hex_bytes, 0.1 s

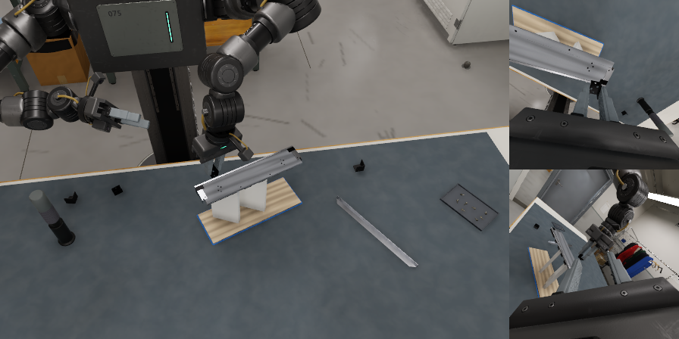R -282 753 748, 96 0 -28, -14 -87 -48, 48. L -101 837 666, -18 98 1, -80 -14 -59, 18. Base. Camera 1099, 0 78 62, 100 -1 0

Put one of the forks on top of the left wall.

80080080080080080091383D7EE85C85A84D878E0E800800800
